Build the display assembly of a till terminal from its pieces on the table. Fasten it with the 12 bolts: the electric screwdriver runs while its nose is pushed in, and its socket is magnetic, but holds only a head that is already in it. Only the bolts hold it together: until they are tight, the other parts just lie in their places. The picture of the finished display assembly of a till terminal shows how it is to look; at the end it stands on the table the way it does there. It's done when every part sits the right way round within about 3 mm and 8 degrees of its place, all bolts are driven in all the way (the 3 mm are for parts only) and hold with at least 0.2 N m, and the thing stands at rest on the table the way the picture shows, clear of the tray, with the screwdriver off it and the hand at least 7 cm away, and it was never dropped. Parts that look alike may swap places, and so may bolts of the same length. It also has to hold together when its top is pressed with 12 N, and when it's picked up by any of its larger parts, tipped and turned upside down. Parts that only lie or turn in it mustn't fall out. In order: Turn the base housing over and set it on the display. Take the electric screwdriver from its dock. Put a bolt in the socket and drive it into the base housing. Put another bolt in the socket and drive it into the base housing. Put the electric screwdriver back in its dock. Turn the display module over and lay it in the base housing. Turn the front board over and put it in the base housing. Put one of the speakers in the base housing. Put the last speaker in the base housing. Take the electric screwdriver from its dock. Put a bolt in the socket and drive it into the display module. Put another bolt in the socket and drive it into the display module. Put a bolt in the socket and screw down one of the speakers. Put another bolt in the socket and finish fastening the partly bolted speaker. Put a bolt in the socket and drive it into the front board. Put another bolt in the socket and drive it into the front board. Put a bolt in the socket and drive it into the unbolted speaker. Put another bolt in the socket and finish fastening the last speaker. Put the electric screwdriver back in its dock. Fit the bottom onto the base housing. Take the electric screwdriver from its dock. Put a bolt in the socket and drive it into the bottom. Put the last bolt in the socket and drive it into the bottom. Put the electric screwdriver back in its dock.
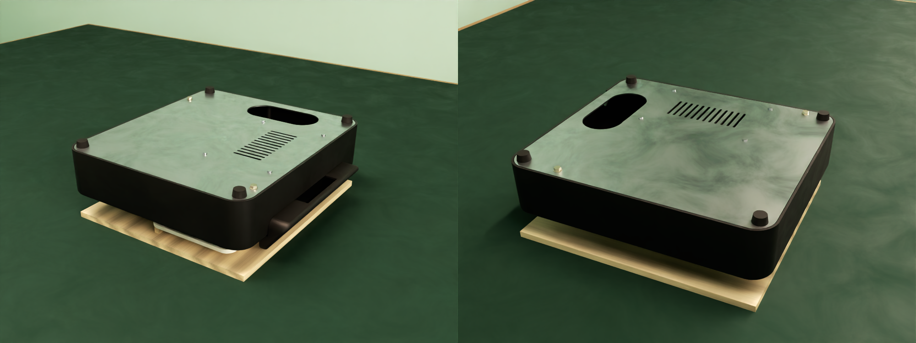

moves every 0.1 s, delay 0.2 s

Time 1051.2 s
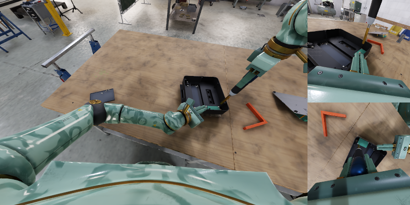C558 R588576320499600500418500443035e631527260 L564612312586525544546501411002e446587293 E503558

R456489508 L471491507500499500500
R453493508 L465499513500498500500
R451493508 L459506518500497500500
R452492509500500501500 L456511521500497499500
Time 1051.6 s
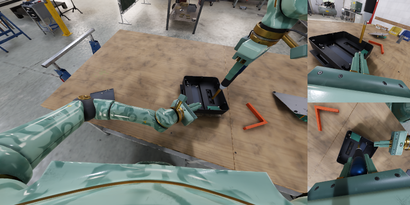C558 R572570323500600500418500443035e624522270 L554607313586525545546501411002e437583296 E503558

R452492509 L456513521500497499500
R451492509 L460513520500498500500
R450491510 L467510519500498500500
R453492510 L477508518500498500500
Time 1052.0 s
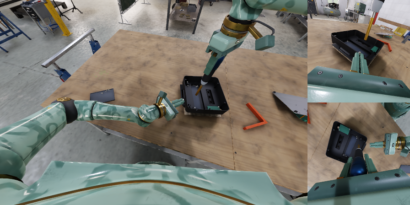C558 R552567327499600500418499443035e612516283 L536612322584525549550500414002e421583293 E503558

R460496508 L491505514
R470502506500500501500 L501502510
R482507504 L505500505
R491510503 L504500502
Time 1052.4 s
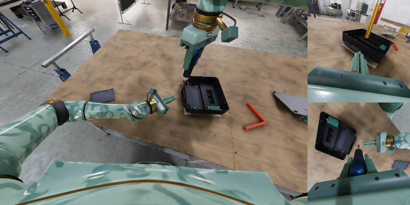C558 R533565331500600499418499443035e597512293 L529615329583525550552500414002e414582291 E503558

R497508501
R499504499
R500501499
hold
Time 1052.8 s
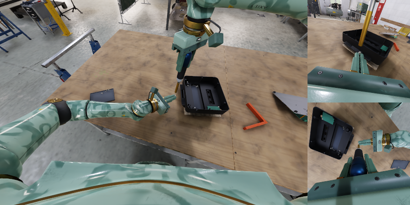C558 R529569332499600499418499443035e592514295 L530615330583525550552500414002e415582291 E503558

hold
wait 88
R500502499
R500505498
R500507497
